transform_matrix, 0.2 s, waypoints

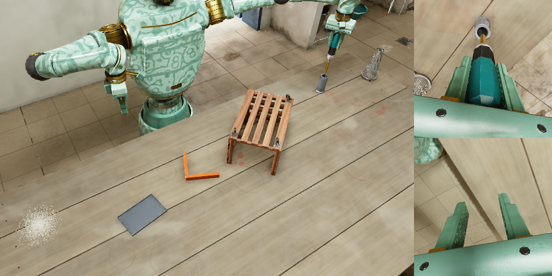R 397 -329 253, 0 0 -100, 97 -26 0, 40. L 491 639 259, -1 0 -100, -89 -45 1, 29. Base. Camera 1333 -556 1038, -59 37 -72, 52 85 1
right matrix: 0.261 0.965 -0.001 0.397 0.965 -0.261 0.001 -0.329 0.001 -0.002 -1.000 0.253; gripper: 0.040
left matrix: 0.448 -0.894 -0.006 0.491 -0.894 -0.448 0.000 0.639 -0.003 0.005 -1.000 0.259; gripper: 0.029
base: 0.000 0.000 0.000

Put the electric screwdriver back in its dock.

right matrix: 0.261 0.965 -0.001 0.397 0.965 -0.261 0.002 -0.329 0.001 -0.001 -1.000 0.253
left matrix: 0.448 -0.894 -0.006 0.491 -0.894 -0.448 0.001 0.638 -0.003 0.005 -1.000 0.258; gripper: 0.000
